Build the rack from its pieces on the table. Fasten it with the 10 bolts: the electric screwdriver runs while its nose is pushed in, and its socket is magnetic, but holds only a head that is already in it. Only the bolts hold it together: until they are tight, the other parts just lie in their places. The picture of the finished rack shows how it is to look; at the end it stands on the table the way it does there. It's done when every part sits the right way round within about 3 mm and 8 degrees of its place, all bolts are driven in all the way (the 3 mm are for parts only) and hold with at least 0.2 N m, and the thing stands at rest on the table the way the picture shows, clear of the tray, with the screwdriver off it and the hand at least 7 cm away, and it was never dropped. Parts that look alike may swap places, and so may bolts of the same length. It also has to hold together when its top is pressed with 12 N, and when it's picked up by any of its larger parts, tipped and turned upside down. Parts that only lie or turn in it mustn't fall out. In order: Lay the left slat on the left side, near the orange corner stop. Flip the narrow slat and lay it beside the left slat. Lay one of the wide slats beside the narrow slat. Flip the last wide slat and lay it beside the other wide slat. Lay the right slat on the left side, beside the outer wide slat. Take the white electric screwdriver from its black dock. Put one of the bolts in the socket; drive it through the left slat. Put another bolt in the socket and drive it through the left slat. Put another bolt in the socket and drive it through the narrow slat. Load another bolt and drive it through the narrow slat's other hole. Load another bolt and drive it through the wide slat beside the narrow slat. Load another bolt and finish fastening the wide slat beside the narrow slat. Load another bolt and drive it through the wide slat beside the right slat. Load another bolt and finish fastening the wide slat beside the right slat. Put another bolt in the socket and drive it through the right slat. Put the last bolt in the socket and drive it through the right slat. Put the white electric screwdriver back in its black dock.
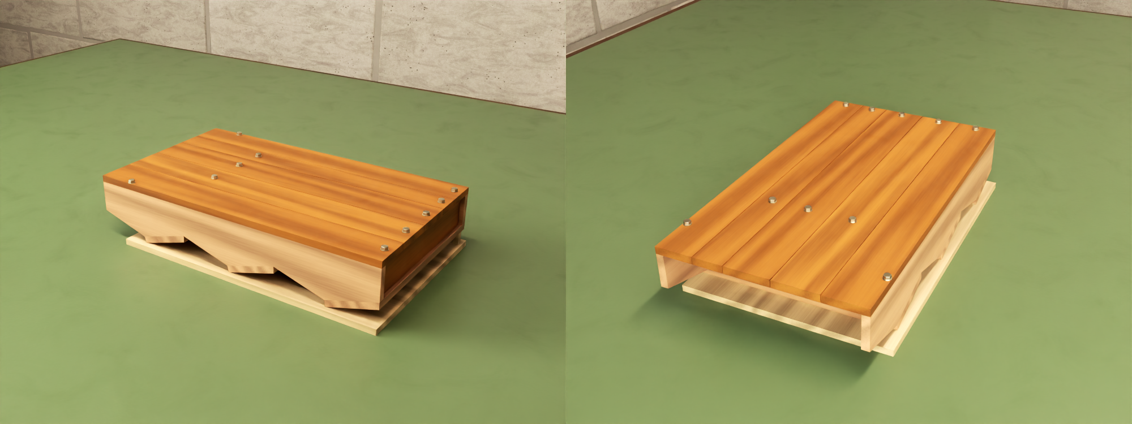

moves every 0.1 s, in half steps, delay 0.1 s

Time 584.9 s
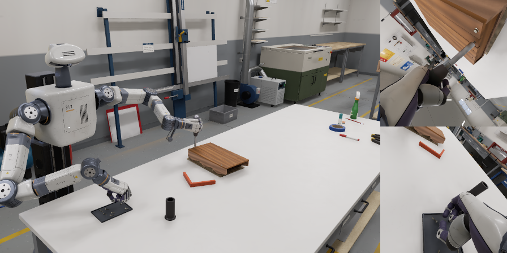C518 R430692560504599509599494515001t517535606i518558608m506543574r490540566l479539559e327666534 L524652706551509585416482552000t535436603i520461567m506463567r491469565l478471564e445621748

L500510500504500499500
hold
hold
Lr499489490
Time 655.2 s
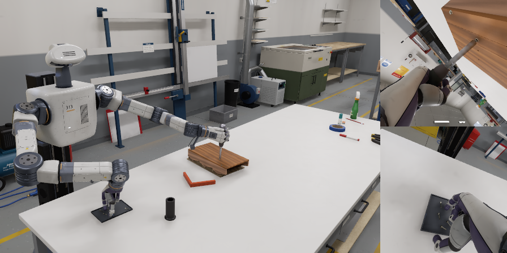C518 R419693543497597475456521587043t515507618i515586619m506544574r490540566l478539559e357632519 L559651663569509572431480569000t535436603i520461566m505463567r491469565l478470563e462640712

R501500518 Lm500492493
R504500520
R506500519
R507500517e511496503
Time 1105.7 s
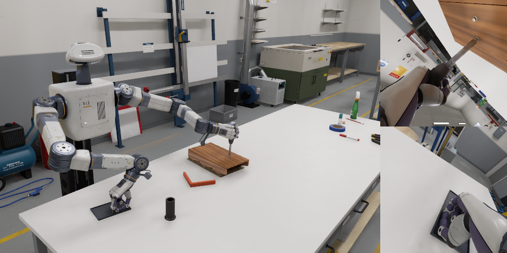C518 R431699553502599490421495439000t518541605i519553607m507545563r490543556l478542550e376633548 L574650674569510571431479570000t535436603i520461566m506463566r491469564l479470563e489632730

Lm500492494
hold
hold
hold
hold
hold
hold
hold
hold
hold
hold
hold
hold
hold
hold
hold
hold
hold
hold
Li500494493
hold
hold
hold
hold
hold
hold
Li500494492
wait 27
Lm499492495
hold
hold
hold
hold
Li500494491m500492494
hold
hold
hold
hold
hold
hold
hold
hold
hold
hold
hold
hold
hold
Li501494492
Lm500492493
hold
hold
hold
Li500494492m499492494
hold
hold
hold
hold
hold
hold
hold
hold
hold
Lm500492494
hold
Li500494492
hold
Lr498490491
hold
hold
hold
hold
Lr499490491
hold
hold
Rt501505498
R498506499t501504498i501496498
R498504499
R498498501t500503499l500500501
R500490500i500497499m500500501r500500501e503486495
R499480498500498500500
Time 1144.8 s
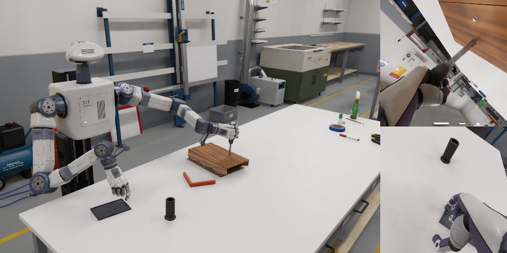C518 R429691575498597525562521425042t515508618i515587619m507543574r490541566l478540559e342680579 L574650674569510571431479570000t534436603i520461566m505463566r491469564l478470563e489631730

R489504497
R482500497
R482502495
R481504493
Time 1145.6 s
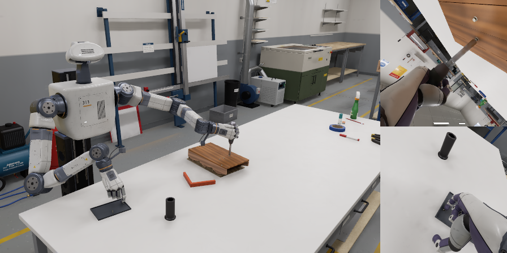C518 R424692573498597524562520424042t515508618i515586619m507543574r490541566l478540559e336680579 L574650674569510571431479570000t534436603i520461566m505463566r491469564l478470563e489631730

R491500484
R493498483
R496496487 Li500494493
R496496493
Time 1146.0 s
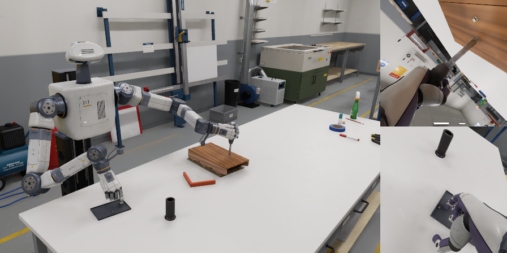C518 R422693570498597525562520425042t515508618i515586620m507543574r490541566l478540559e334680578 L574650674569510571431479570000t534436603i520461566m505463566r491469564l478470563e489631730

R498488499
R499476502i500499498
R502472499498504499500t500508491i501488488
R504478493495508497500t501512488 Li500494492
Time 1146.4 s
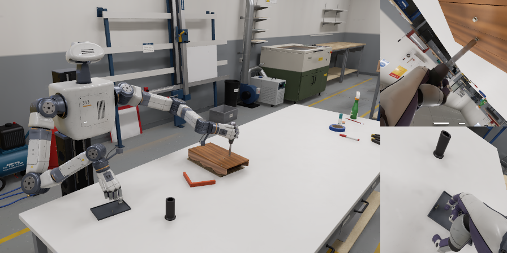C518 R422690569498597525562520425042t515508618i515586619m507543574r490541566l478540559e334679577 L574650674569510571431479570000t534436603i520461566m505463566r491469564l478470563e489631730

R506488486490514495500t501510490i501491492
R507496481488518493500t501508495i501493498
R509502481486520494500t501511499i501488500
R509504481484520494500t501509500i501488500
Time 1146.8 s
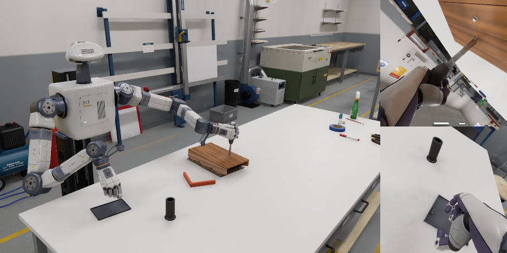C518 R423688566503598519556514419022t516521607i517572608m507543574r490541566l478540559e336679577 L574650674569510571431479570000t534436603i520461566m505463566r491469564l478470563e489631730

R509504481484520494500t501506500i501495500
R508504479484520496500t501505500i501495500
R508504479484520496500t500505500
R509504481484518496500t500498499i501496498
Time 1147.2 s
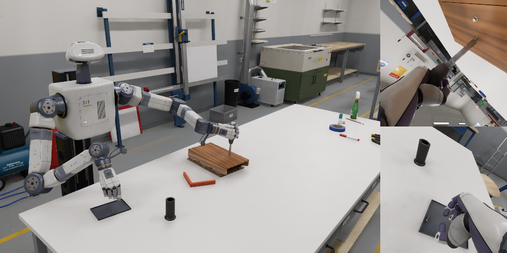C518 R425688562508599508545504411007t518531607i518561608m507543574r490541566l478540559e337680579 L574650674569510571431479570000t534436603i520461566m505463566r491469564l478470563e489631730

R506510486487514498500t501505496i502490495m500500498r500500498l501500498e504500499
R504516491t502513492i503485491m500500497r500500497 Li501494492
R501518496496504499500t502517491i503485490m500500497r500500497l501500497
R499514498t499498502i498509505m500500502r500500502l500500502
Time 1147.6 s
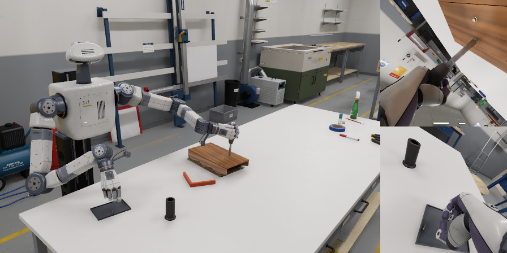C518 R427690558510599499536495407000t518538603i520550603m507543572r490541564l479540558e338680579 L574651674569510571431479570000t534436603i520461566m505463566r491469564l478470563e489631730

R500508500m500500502r500500502l500500502
R500504500t499496503m499500502r500500502 Li500494492
Lm499493493
hold
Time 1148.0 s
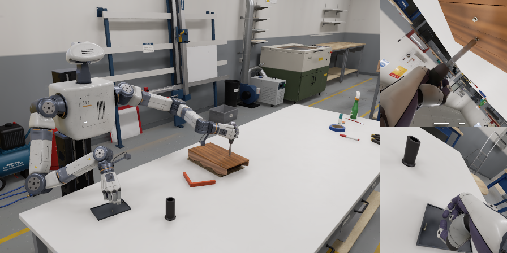C518 R427692558511599498535494407000t518536605i518558608m506543573r490540565l479540559e337681579 L574650674569510571431479570000t535436603i520461566m506463566r491469564l478470563e489631730

Rt500500501
hold
hold
hold
Lm500492494
hold
hold
hold
hold
hold
Ll499489484
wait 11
Li500494491
hold
hold
hold
hold
hold
hold
Li500494492
hold
hold
hold
hold
Ll500489485
hold
hold
hold
hold
Lr498490492
Ll499489485
hold
hold
hold
hold
hold
hold
hold
Lr499490491
Lm500492495
hold
hold
hold
Lm499492494
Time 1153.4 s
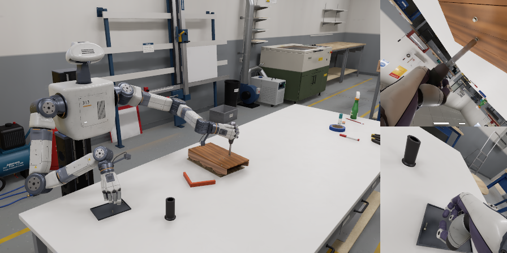C518 R427692558511599498535494407000t518535607i518558608m506543574r490540566l479540559e337681579 L574650674569510571431479570000t535436603i520461566m505463567r491469564l479470563e489631730

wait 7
Lm500492494
Rt500499500i500501500
R500494500t499487500i498513500
R500488500t498479505i497524506
R500480506502498501500t496477511i497524511
R500476515507494502500t497484510
R503476524511490501500t499492505
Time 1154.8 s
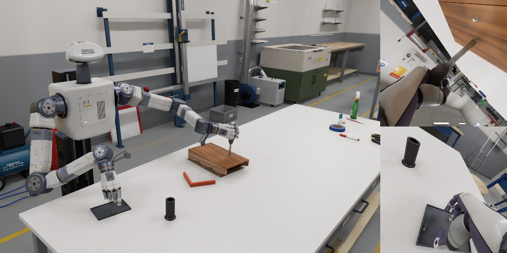C518 R427690559510599499536495407031t515516613i515581615m506543574r490540566l479540559e338680579 L574650674569510571431479570000t535436603i520461566m505463567r491469564l479470563e489631730

R503482530515486502500t498497502
R502486537516484504500t499499501
R500488537516484506500t501500500
R501488539516484506500 Li501494492
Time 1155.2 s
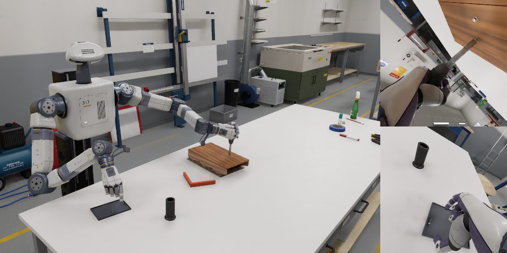C518 R427687565508599508544504410042t513508619i515586619m506543574r490540566l479540559e341680579 L574650674569510571431479570000t535436603i520461566m505463567r491469564l479470563e489631730

R503488539518484505500
R503490539516484506500
R502494535516486506500
R503506526511488503500
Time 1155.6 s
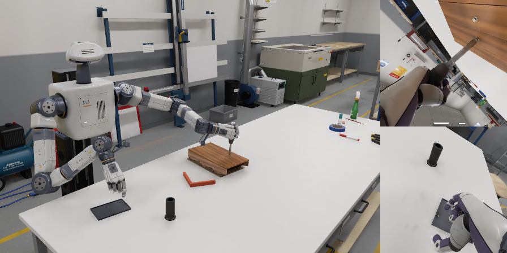C518 R427684573503598520552515416042t515508618i515586619m506543574r490540566l479540559e344681580 L574650674569510571431479570000t535436603i521461566m505463567r491469564l479470563e489631730

R502524514507494502500 Lm500492493
R502534506
R501534502 Li500494492
R498526501
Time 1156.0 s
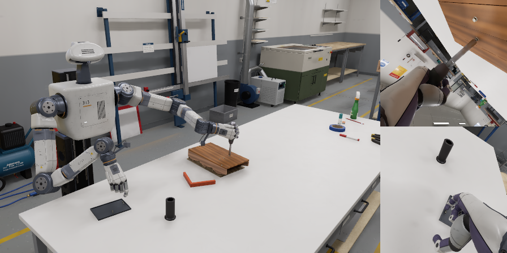C518 R428688576500597525556521420042t515508618i515586619m506543574r490540566l479540559e344681582 L574650674569510571431479570000t535436603i521461566m506463566r491469564l479470563e489631730

R498518501
R494512500 Lm499492494
R491506498
R489502497
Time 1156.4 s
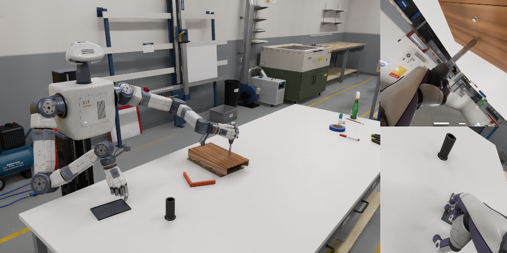C518 R428692577500597525556521420042t515508618i515586619m506543574r490540566l479540559e342682583 L574650674569510571431479570000t535436603i520461566m506463566r491469564l479470563e489631730

R489502497
R486504496
R486506496
R486506494
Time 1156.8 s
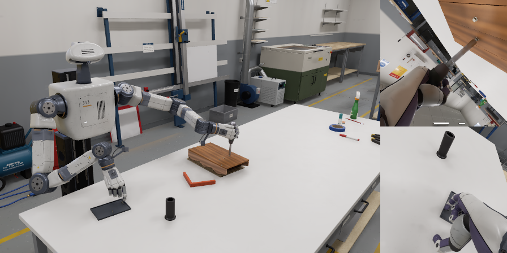C518 R426692576500597525556520420042t515508618i515586619m506543574r490540566l479540559e339682583 L574650674569510571431479570000t535436603i520461566m505463566r491469564l479470563e489631730

R487502491
R488498489
R488498489e486494489
R490500488 Li500494493
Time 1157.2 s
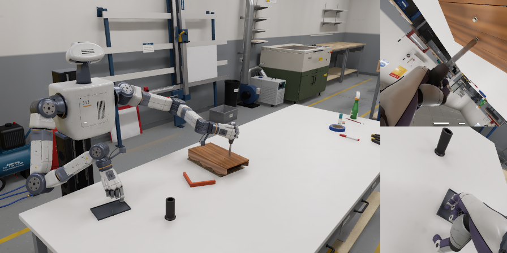C518 R423693574500597525556521420042t515508618i515586619m506543574r490540566l479540559e336682582 L574650674569510571431479570000t535436603i520461566m505463566r491469564l479470563e489631730

R492500488 Lm500492494
R495502489
R494502487
R496500487
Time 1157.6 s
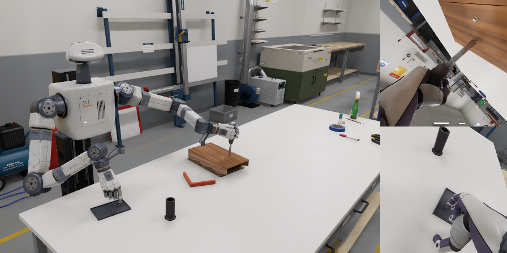C518 R421693572500597525556521420042t515508618i515586619m506543574r490540566l479540559e334681581 L574650674569510571431479570000t535436603i520461566m506463566r491469564l479470563e489631730

R498498486 Li500494492
R499498488
R499498490
R498496494 Ll499489485
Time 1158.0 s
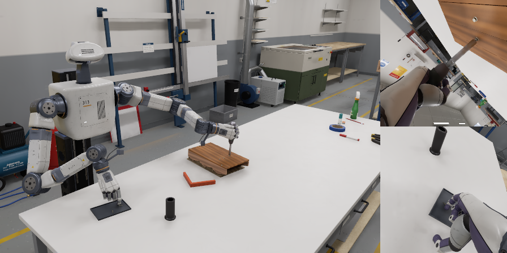C518 R421693569500597525556521420042t515508618i515586619m506543574r490540566l479540559e334681580 L574650674569510571431479570000t535436603i520461566m506463566r491469564l479470563e489631730

R498490499
R498482501
R500472500i500499499
R503474495495500497500t501509492i501488489
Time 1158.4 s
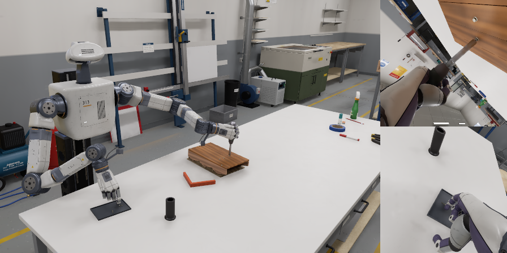C518 R421691569500597525556521420042t515508618i515586619m506543574r490540566l479540559e334680579 L574650674569510571431479570000t535436603i520461566m506463566r491469564l478470563e489631730

R507484488490502495500t501512488
R509496481486504494500t501510490i501491492
R510500476484504494500t501507496i501493498
R512502476484504494500t502510499i502487500
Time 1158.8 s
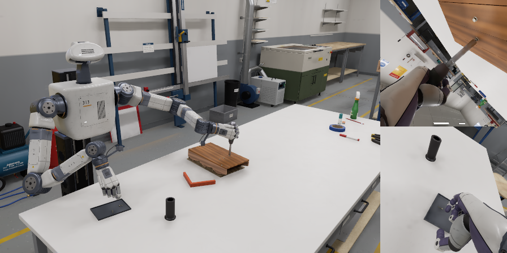C518 R422688567503598520556515418025t516519607i516574608m506543574r490540566l479540559e335680578 L574650674569510571431479570000t535436603i520461566m506463566r491469564l478470563e489631730

R510502478484504494500i502488500
R510504478484506494500t501506500i501494500
R510504478484506494500t500506500i500496500
R509506481486504494500t500506500i500497500
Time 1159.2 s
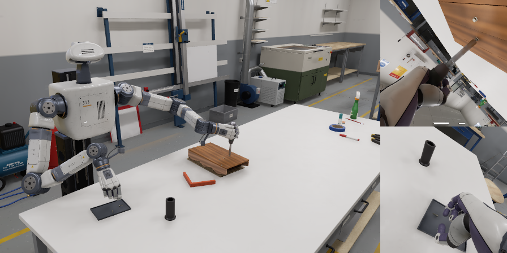C518 R424688562507599508554503416009t518529607i518561608m506543574r490540566l479540559e334679577 L574650674569510571431479570000t535436603i520461566m506463566r491469564l478470563e489631730

R506506484488504495500t500498499i501496498
R503508489t501504496i502490495m500500498r500500498l500500499
R501510496t502512492i503485490m501500497r500500497l500500497
R500512500t502517491i503485490m501500497r500500497
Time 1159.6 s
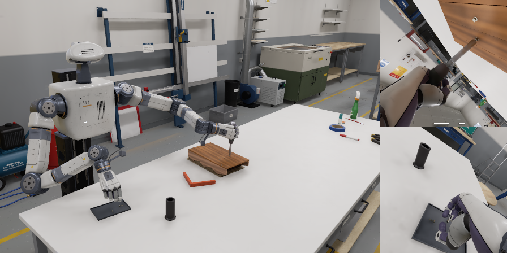C518 R426690558510600501551495414002t518532605i519556606m506543573r490540565l479540559e333680577 L574650674569510571431479570000t535436603i520461566m506463566r491469564l478470563e489631730

R500512500t499498504i498509505m500500502r500500502l500500502
R500510500t499497504m500500502r500500502l500500502
R500508500m500500502r500500502
Rm500501502r500500501l500500501
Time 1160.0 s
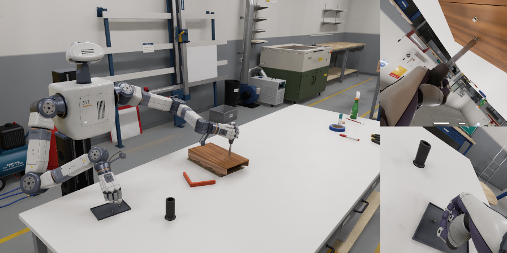C518 R426692558510599500551495414000t518537605i519556607m506543573r490540565l479540559e332680578 L574650674569510571431479570000t535436603i520461566m506463566r491469564l478470563e489631730

hold
hold
hold
hold
hold
hold
hold
hold
Li500494491
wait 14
Li501494492
hold
Lm499493493
hold
Li500494492
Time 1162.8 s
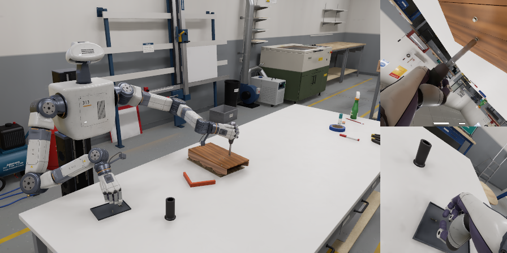C518 R426692558510599500551495414001t518536606i518559608m506544575r490540566l479539559e332680578 L574650674569510571431479570000t535436603i520461566m505463566r491469564l478470563e489631730

hold
hold
hold
Lm500492494
hold
hold
hold
hold
hold
hold
hold
hold
hold
hold
hold
hold
Li500494492
Lr498490491
hold
hold
hold
hold
hold
hold
hold
Lr499490491
hold
hold
hold
hold
hold
hold
Ll500489485
hold
hold
Lm499492495
hold
hold
Lm500492494
hold
hold
Ll499489485
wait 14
R501504502
R503506503500498500500
R506508505 Lm500492493
R506508505499498498500
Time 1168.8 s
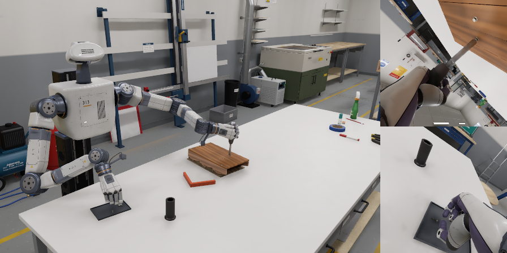C518 R427693558510600501552495415001t518536606i518559608m506544575r490540566l479539559e332680579 L574650674569510571431479570000t535436603i520461566m505463566r491469564l479470563e489631730

R505508503499498498500
R505508503500496500500
R507508502
R507508504500498500500
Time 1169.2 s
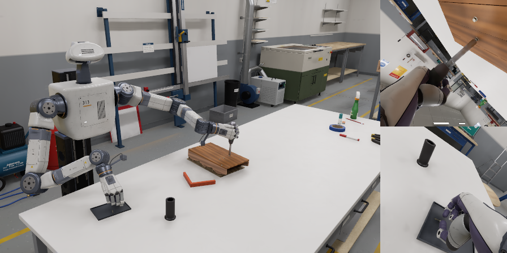C518 R428695559510599501553495416001t518536606i518559608m506544575r490540566l479539559e332680579 L574650674569510571431479570000t535436603i520461566m506463566r491469564l479470563e489631730

R506510505500498500500
R506510505
R506508505500498500500 Lm499492494
R503508503
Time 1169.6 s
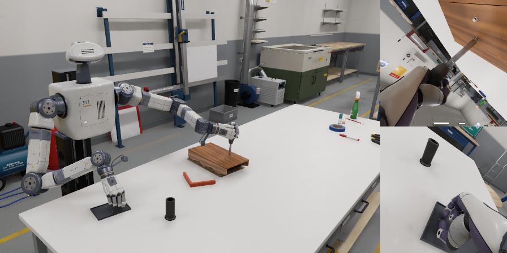C518 R429697560510599501554495416001t518536606i518559608m506544575r490540566l479539559e333681580 L574650674569510571431479570000t535436603i520461566m506463566r491469564l479470563e489631730

R501508502
R500508500 Lr498490492
R500508500
R500508500
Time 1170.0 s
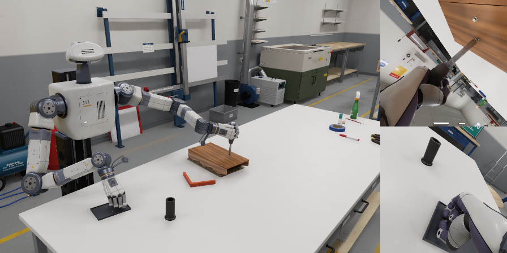C518 R430698560510599501555495417001t518536606i518559608m506544575r490540566l479539559e333681580 L574650674569510571431479570000t535436603i520461566m505463566r491469564l479470563e489631730

R498508501
R500500500 Lm500492494
Rt500499501 Lr499490491
hold
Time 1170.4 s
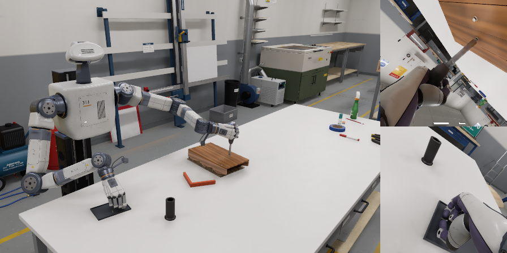C518 R430699560510599501555495417001t518536606i518559608m506544575r490540566l479539559e332681580 L574650674569510571431479570000t535436603i520461566m505463566r491469564l479470563e489631730

Ll499489485
R498500501
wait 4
Rt500501500i500498500
R500502500t500501499i500498499m500500499
R500504500t500504498i501495498m500500497r500500497l500500498
Rt500506497i501494497l501500497
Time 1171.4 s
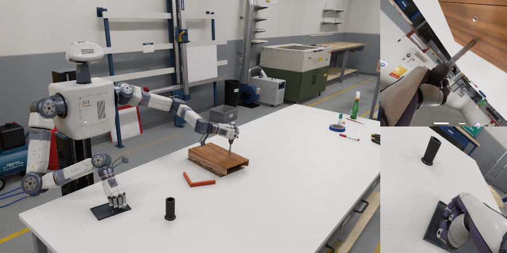C518 R430699560510599501555495416000t518536606i518557607m507544574r490540566l479539559e332681580 L574650674569510571431479570000t535436603i520461566m505463566r491469564l478470563e489631730

R500504500m500500497r500500497
Rm500500497r500500497l501501498
R498504501m500500497r500500497l500500498
Rt500501500i500499500m500500497r500500497l500500498
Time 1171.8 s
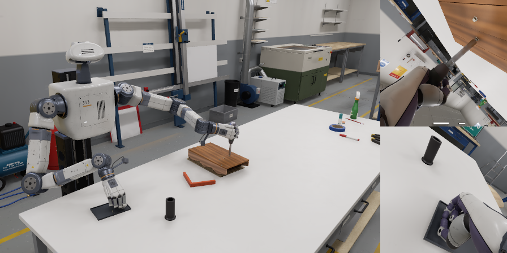C518 R430699560510599501555495416000t518540604i519554606m507544570r490540561l479540556e332681581 L574650674569510571431479570000t535436603i520461566m505463566r491469564l478470563e489631730

Rt500500501i500500501m500500497r500500497l500500498
R500506500m500500497r500501498l500501498
Rt500499502i500501501m500500499l500501499
Rt500498502m500500501r499501501l500500501
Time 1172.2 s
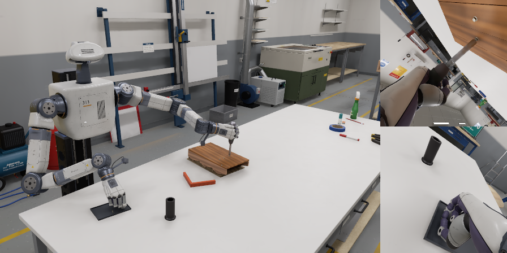C518 R430699560511599501555495416000t518540604i519554606m507544566r490541558l479541553e332681581 L574650674569510571431479570000t535436603i520461566m505463566r491469564l478470563e489631730

R500504500m500500503r499500503l500499502
Rt500500501i500498500m500500502r500500502
hold
Rt500501500m500500499r500501499l500500499
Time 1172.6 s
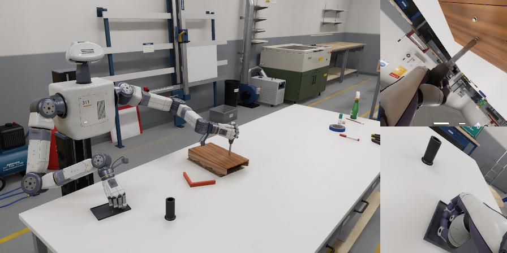C518 R430699560510599501555495416000t518540604i519554606m507544568r490541561l478540555e332681581 L574650674569510571431479570000t535436603i520461566m505463566r491469564l478470563e489631730

hold
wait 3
Re512528563
hold
R498506501t501502500
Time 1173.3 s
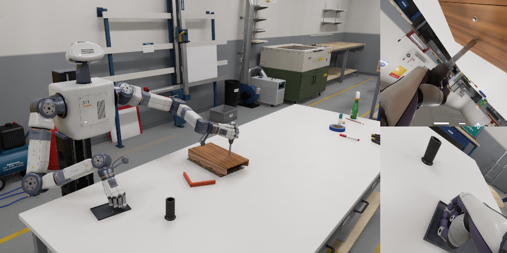C518 R430699560511599501555495417000t517540604i519554606m507544567r490542560l478540554e333683584 L574650674569510571431479570000t535436603i520461566m505463566r491469564l478470563e489631730

hold
Li500494493
Rl501501500 L499496498
R500502500m500500499r500500499 L499494498
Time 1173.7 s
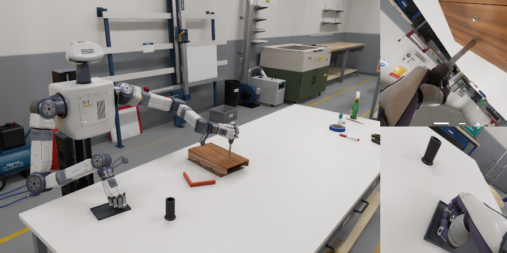C518 R430699560511599501555495417000t518540604i519554606m507544567r490542560l478540554e334684588 L574650674569510571431479570000t535436603i520461566m505463566r491469564l478470563e489631730

R499498498l500501499 L499486498
R499490498m500500498 L499480498m500493493
R499478498t500501500r500500499 L496470495498502501500
R500464500498498501500 L490466488498504501500
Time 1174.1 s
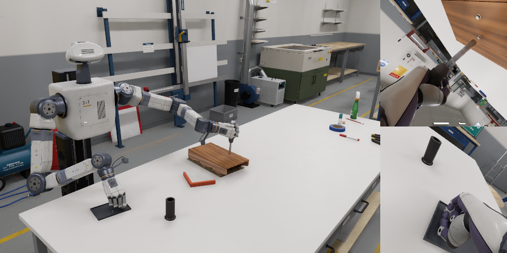C518 R430698560510599501555495416000t518540605i519554607m507544566r490542559l478541553e335684588 L574648674569510571431479570000t535436603i520461566m506463566r491469564l478470563e489630730

R500456500497494503500i500498499 L480462481498508501500
R501452498497488505500m500500501 L471464471498512501500i500494492
R501454498494480508500t500502499 L462464461498516501500
R503460497491472511500 L456464455496518501500m499492494
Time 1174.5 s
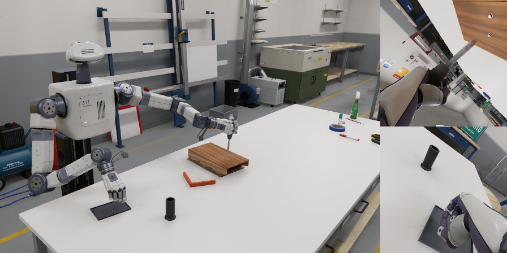C518 R430691560509600500558495419000t518540605i519554607m507544565r490542558l478541553e338683585 L570642670573510568435480573000t535436603i520461566m506463566r491469564l478470563e489629731

R504466501489466514500 L452460449496520501500
R504470501489464514500 L451460448496520501500
R502472501487464514500 L451460448496520501500
R502474501485464513500 L451460446497520503500i501494492
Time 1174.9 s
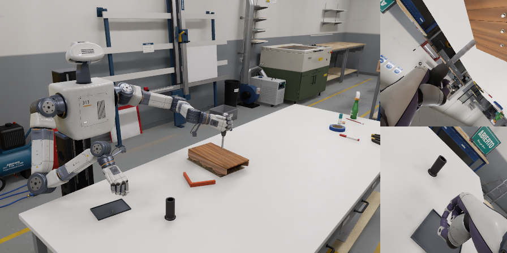C518 R430684560501600494574495433000t518540605i519554607m507544566r490542558l478541553e340679578 L562635660581511557445481581000t535436603i520461566m505463566r491469564l478470563e489627731

R503474503484464511500 L451462446497520503500
R502474501484464509500 L451466446497520503500
R502472501484464509500 L451466448496520501500e508492485
R502472499484462509500 L451462448498520501500
